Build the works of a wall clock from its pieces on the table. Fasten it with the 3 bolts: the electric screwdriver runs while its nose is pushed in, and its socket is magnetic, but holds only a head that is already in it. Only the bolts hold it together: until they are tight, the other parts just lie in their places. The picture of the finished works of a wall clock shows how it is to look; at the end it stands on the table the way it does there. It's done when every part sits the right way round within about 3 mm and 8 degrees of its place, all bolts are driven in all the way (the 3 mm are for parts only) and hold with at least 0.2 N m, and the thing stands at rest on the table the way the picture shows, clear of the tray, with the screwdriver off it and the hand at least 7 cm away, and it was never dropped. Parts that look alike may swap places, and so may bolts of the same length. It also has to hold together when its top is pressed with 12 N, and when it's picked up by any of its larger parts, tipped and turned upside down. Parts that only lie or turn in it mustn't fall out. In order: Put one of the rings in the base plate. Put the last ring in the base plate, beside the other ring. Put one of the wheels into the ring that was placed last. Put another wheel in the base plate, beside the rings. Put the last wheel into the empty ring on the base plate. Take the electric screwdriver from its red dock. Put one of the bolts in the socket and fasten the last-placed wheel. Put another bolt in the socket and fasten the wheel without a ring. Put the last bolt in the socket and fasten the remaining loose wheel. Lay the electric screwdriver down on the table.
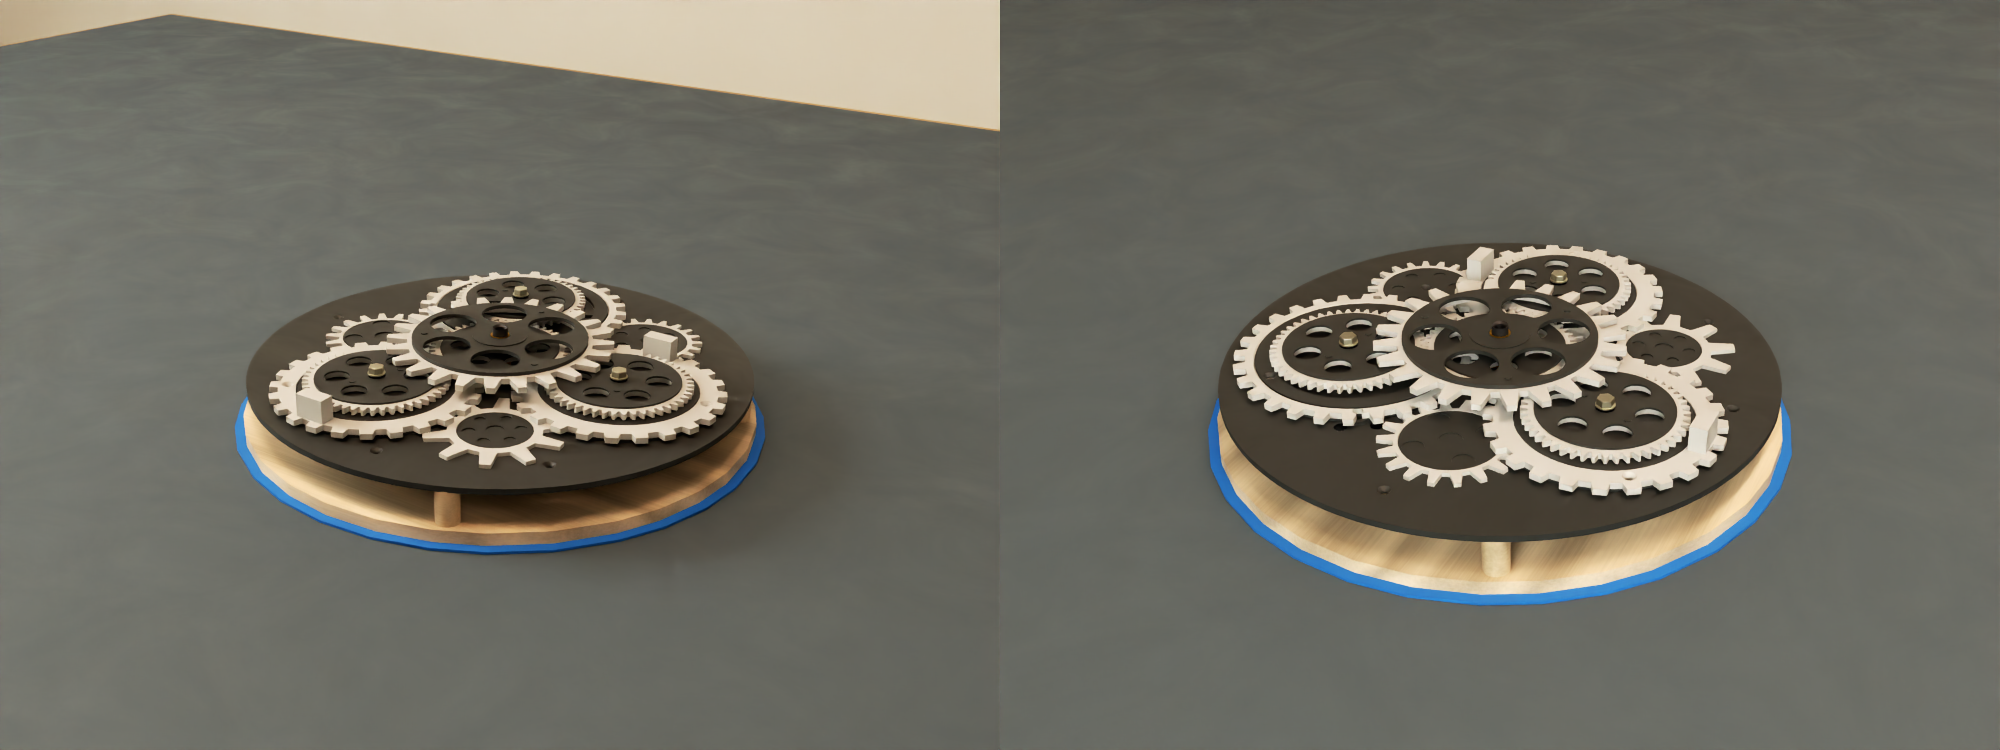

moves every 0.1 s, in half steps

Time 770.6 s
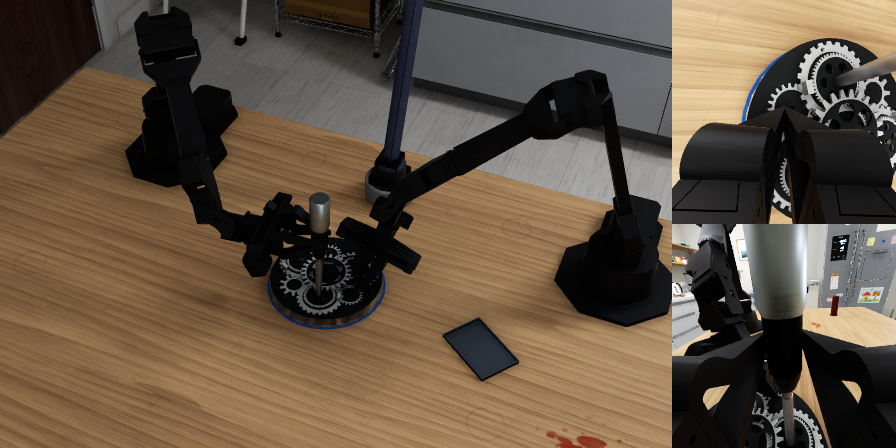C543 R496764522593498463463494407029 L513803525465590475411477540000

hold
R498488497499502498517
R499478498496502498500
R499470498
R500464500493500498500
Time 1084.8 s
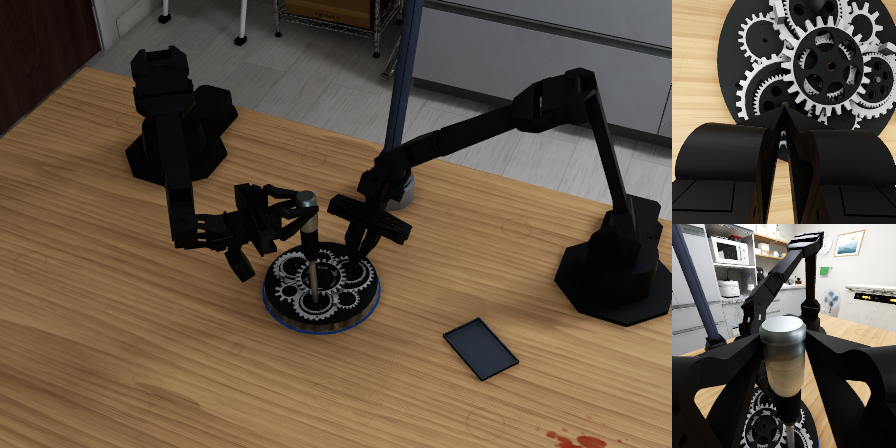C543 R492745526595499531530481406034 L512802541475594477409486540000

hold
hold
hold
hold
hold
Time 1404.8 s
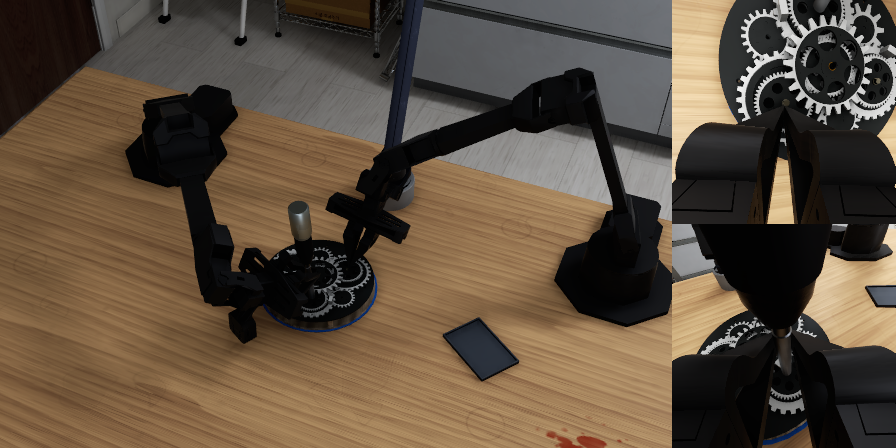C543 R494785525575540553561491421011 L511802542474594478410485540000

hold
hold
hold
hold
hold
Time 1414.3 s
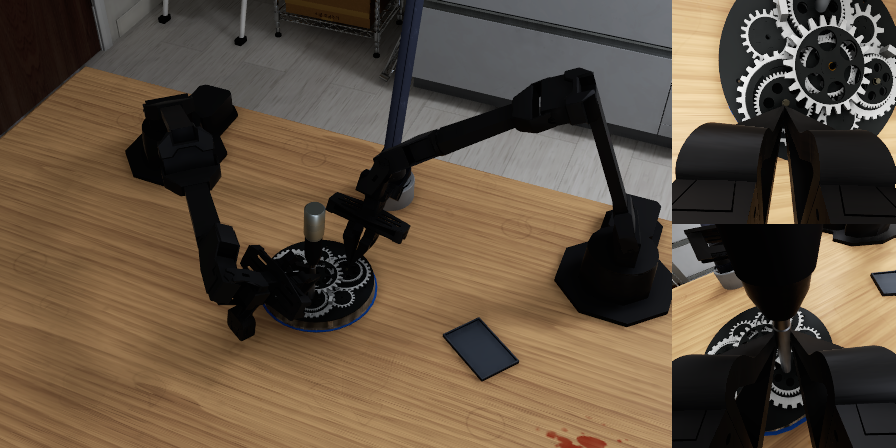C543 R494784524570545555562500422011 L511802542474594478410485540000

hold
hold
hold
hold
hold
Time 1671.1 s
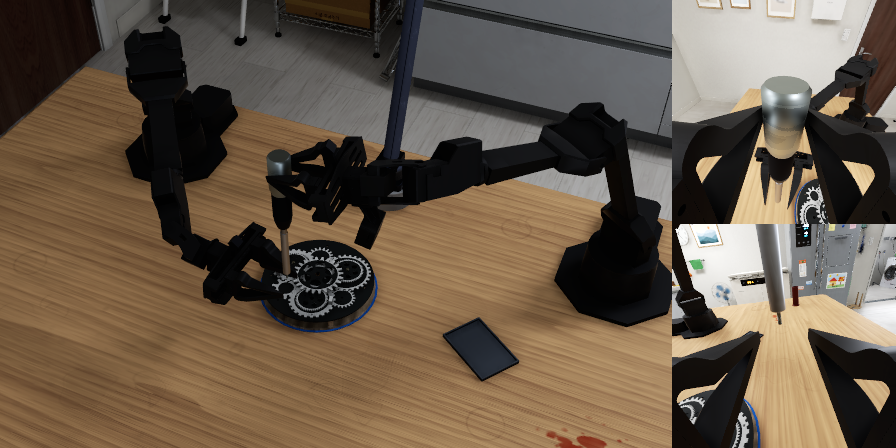C543 R481763495585508448448498414044 L483704495407513536536499593035

R531500481
R533494484490502500500
R532490485492502499500
R524484488492502499500
R518482491
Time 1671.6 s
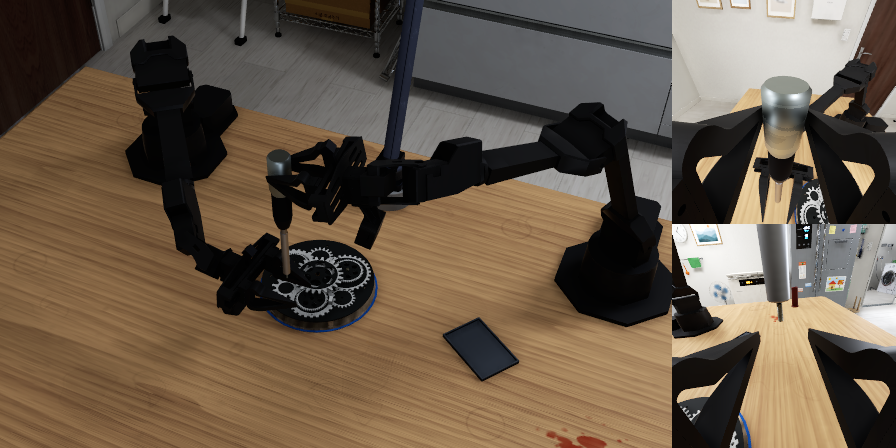C543 R486765492585507448448495415044 L483704495407513536536499593035

hold
hold
hold
hold
hold
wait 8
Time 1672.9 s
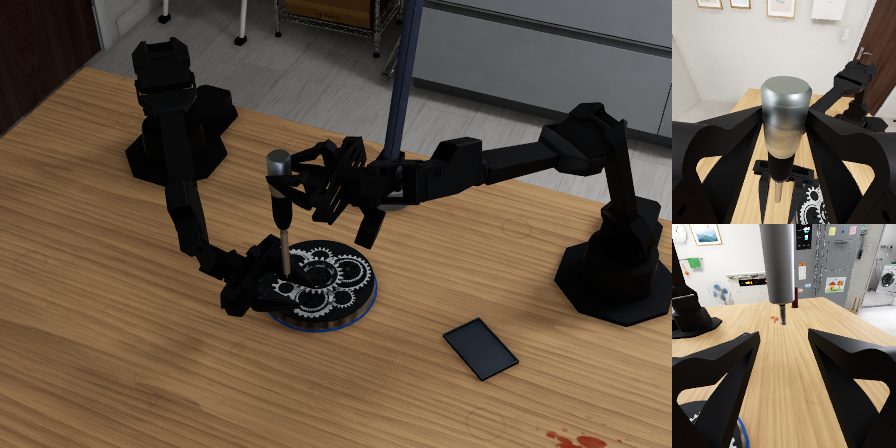C543 R487765492585507447448495415044 L483704495407513536536499593035

hold
hold
hold
hold
hold
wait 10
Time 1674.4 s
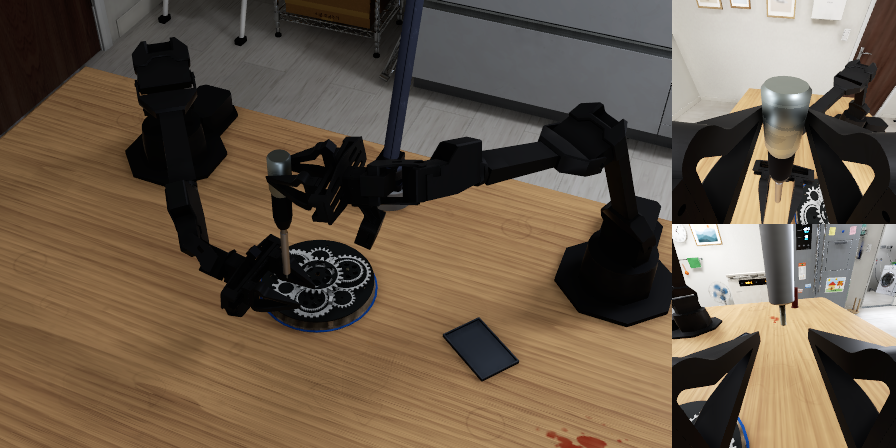C543 R487765492585507447448495415044 L483704495407513536536499593035

hold
hold
hold
hold
hold
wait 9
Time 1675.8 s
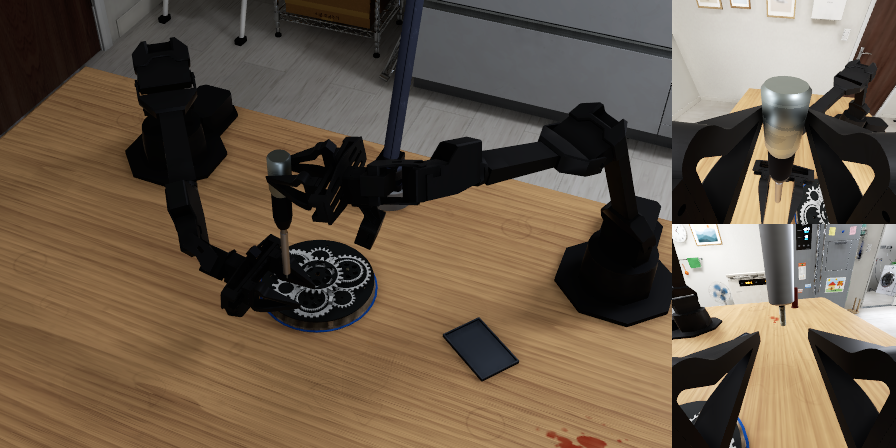C543 R487765492585506447448495415044 L483704495407513536536499593035

hold
hold
hold
hold
hold
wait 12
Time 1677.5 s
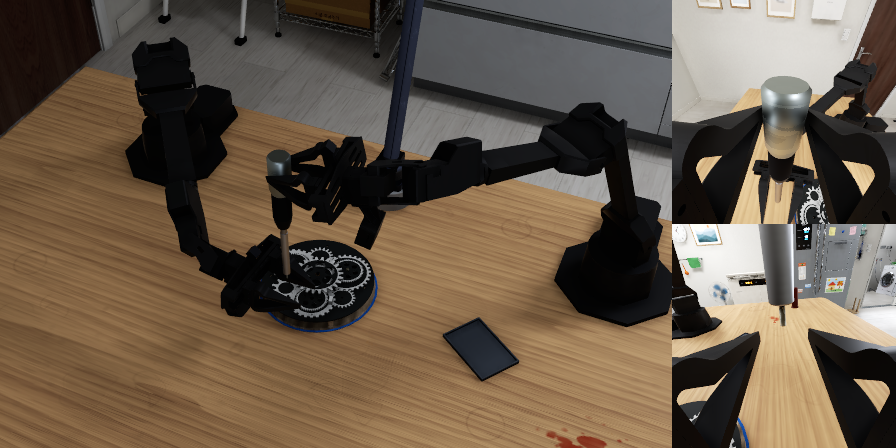C543 R487765492585506447448495415044 L483704495407513536536499593035

hold
hold
hold
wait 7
R499478498494500499512
R492462506492500499500
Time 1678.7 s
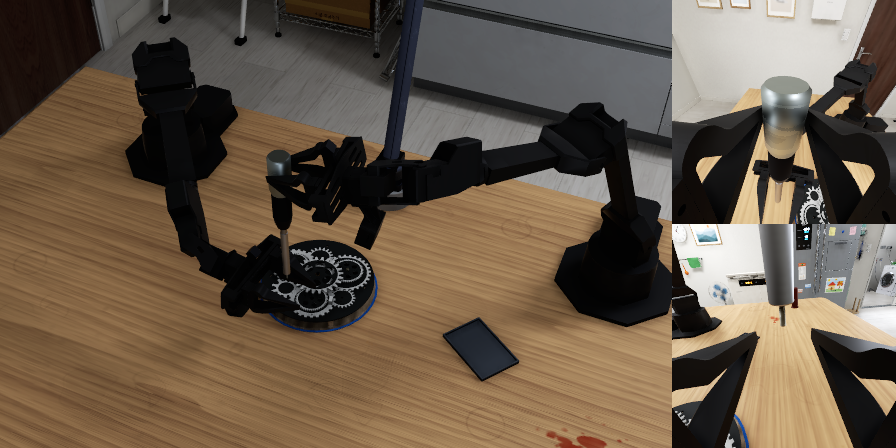C543 R487765492585506447448494415049 L483704495407513536536499593035

R484446515490500497511
R467442523
R452432530488500497500
R438428534
R429432539
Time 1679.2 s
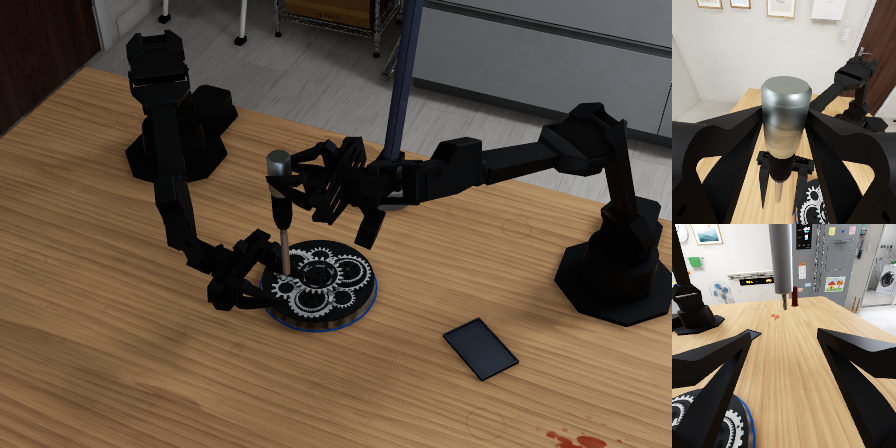C543 R481765496585507447448494415060 L483704495407513536536499593035

R431428542490498497500 L517458512497500510500
R440418543492498499500 L521458517496500511500
R454400539491496502500 L523468523496502514500
R467384536491496505500 L522476528
R477374536491494505500 L524484530495502517500
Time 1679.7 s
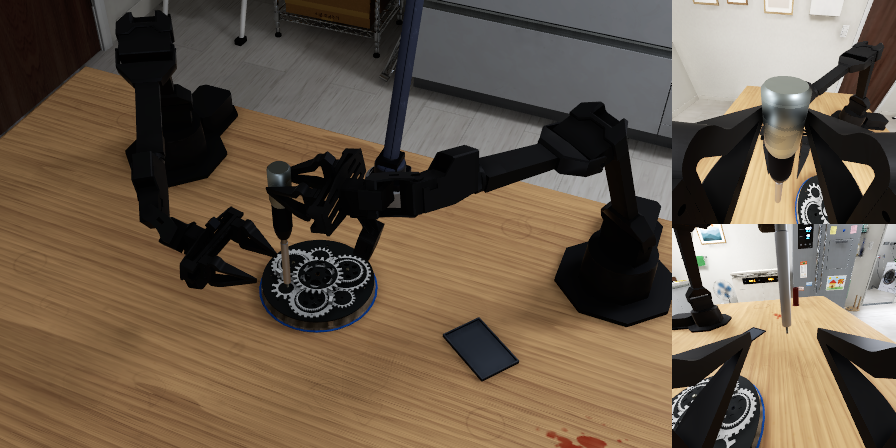C543 R471759501585509449449494414060 L482709495408513536537499593035

R483370537492496506500 L522494531
R486376537492496506500 L522506528
R486382534491498507500 L524510527
R488396527489500506500 L523504525497498512500
R491412520489500506500 L522494524
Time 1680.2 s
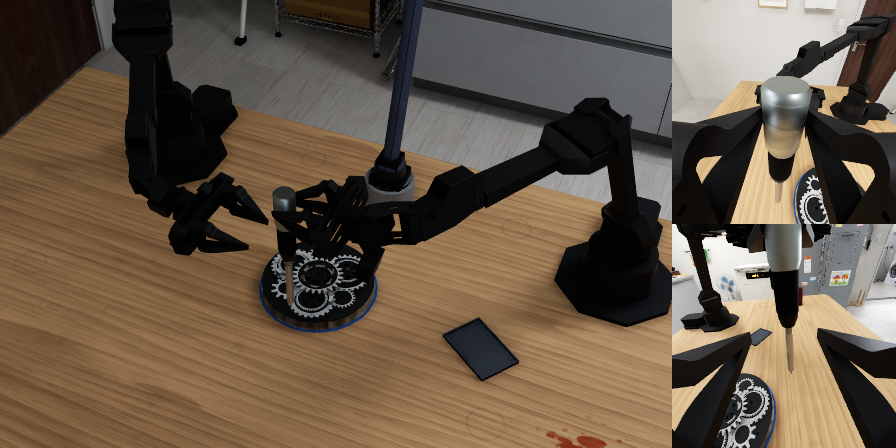C543 R469745507586514452452494413060 L483724498408512537537500593035

L522480521497496512500
L521468519
L521454517
R495446507 L520442515
hold
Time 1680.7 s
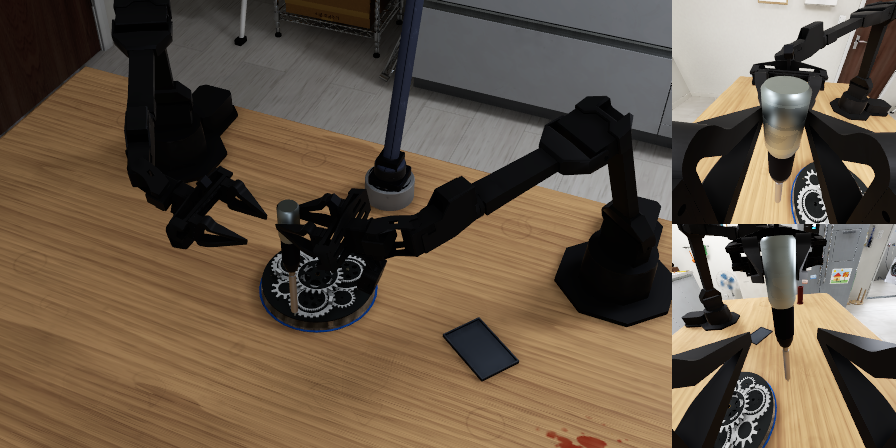C543 R469743508586516452452493412060 L484732499407512536536499593035

hold
hold
hold
hold
hold
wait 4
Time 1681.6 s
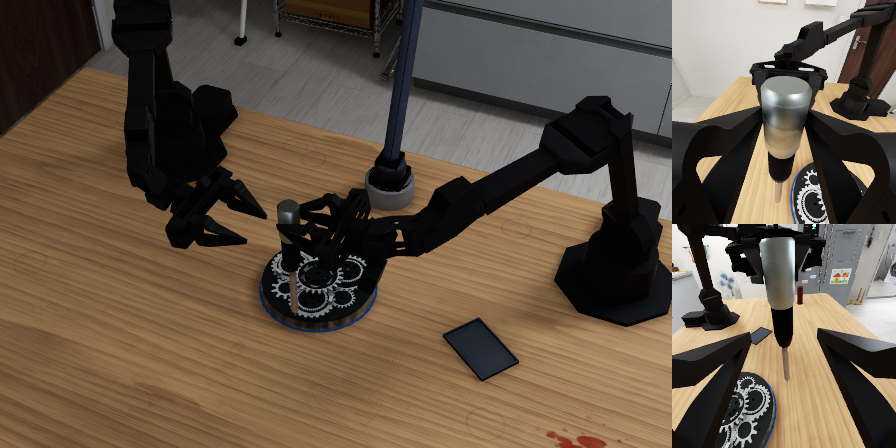C543 R468743508586516452452493412060 L484732499407512536536499593035

hold
hold
hold
hold
hold
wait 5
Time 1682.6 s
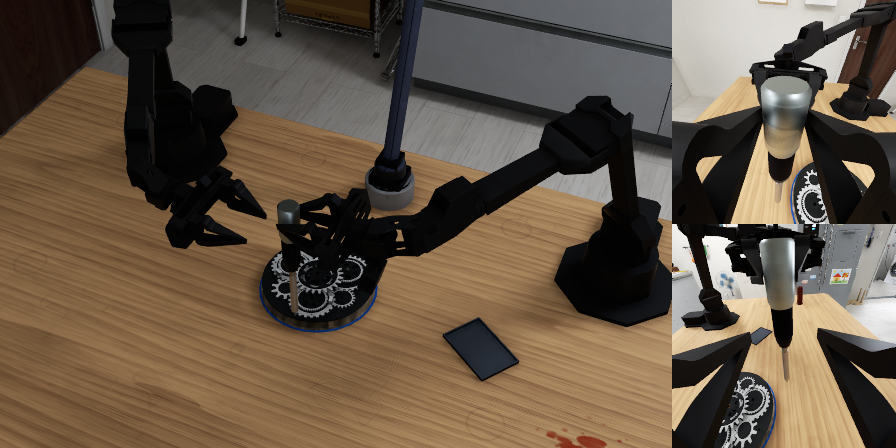C543 R468743508586516452452493412060 L484732499407512536536499593035

hold
hold
hold
hold
hold
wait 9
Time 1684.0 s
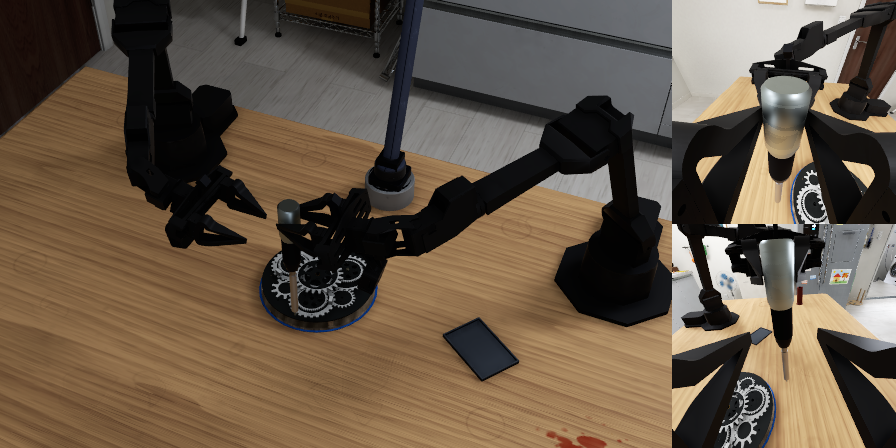C543 R468742508586516452452493412060 L484731499407512536536499593035

hold
hold
hold
hold
hold
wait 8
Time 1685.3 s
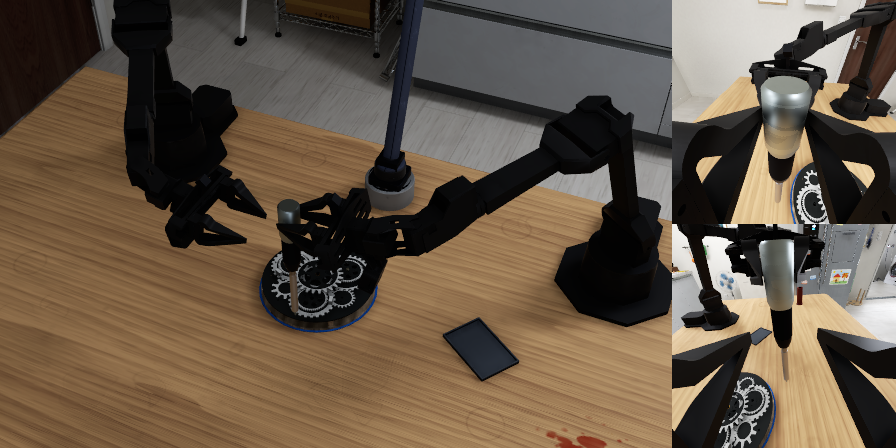C543 R468742508586516452452493412060 L484731499407512536536499593035

hold
hold
hold
hold
hold
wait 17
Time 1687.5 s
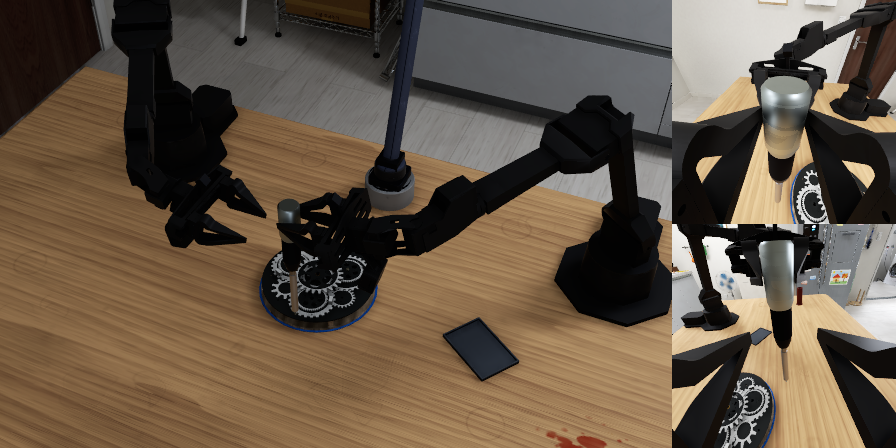C543 R468742508586515452452493412060 L484731499407512536536499593035

hold
hold
hold
hold
hold
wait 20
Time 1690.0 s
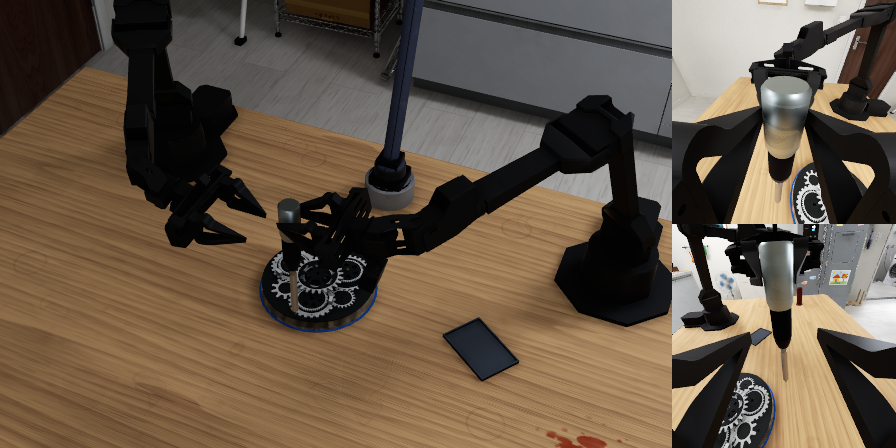C543 R468742508586515452452492412060 L484731499407512536536499593035

hold
hold
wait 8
R504468502493502498500
R512488493496500498500
R529502482498500497500
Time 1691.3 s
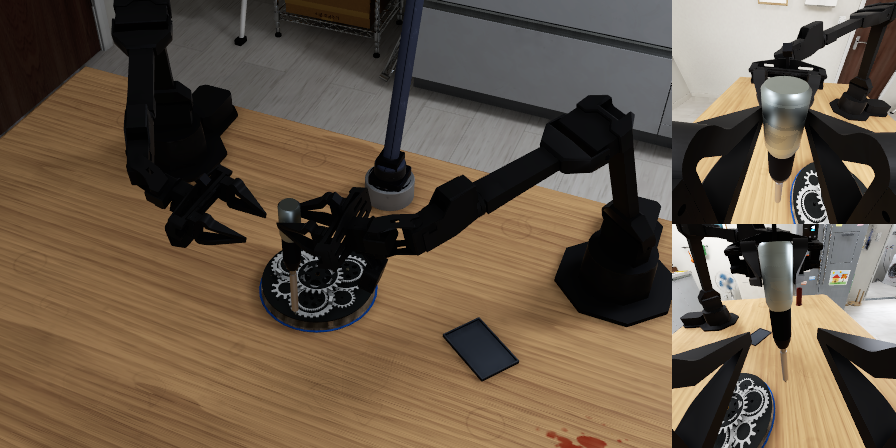C543 R469742508586515451452492413060 L484731499407512536536499593035

R548510474
R562514469499500498500
R567508469499502498500
R562502471
R553496473
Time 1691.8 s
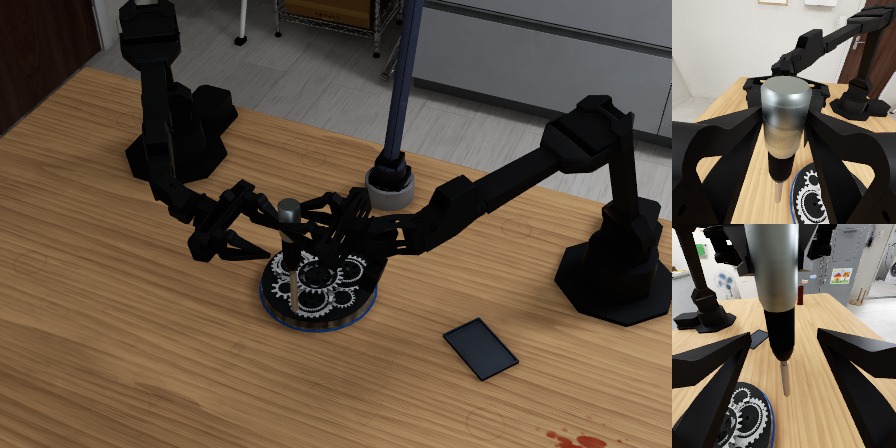C543 R479747503586516452452493413060 L484731499407512536536499593035

R539492479498500497500
R529488485498500497460
hold
hold
hold
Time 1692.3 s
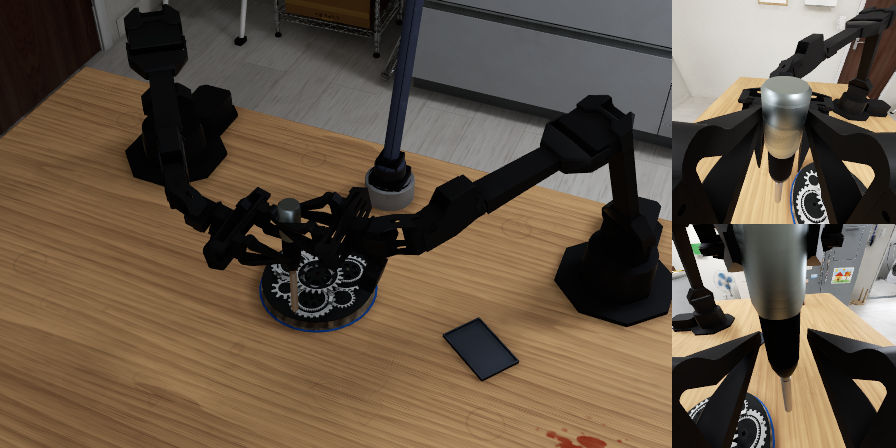C543 R484748501586516452452494412038 L484731499407512536536499593035

hold
hold
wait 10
R502480496
hold
hold
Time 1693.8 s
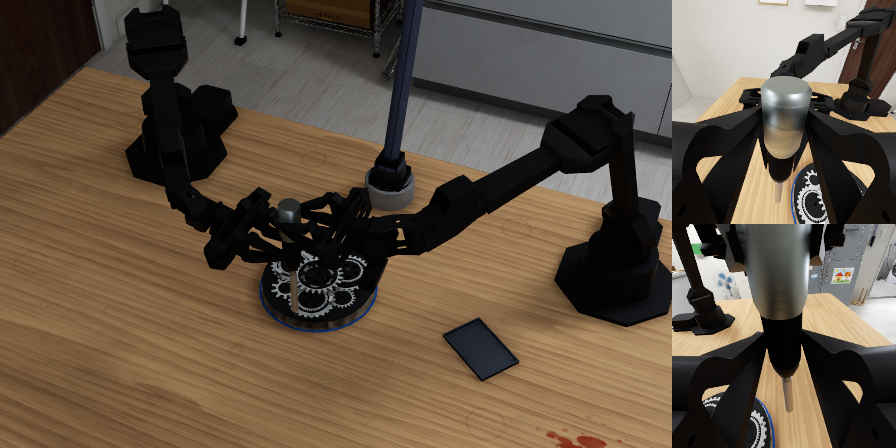C543 R484748501586516452452494412030 L484731499407512536536499593035

hold
hold
hold
hold
hold
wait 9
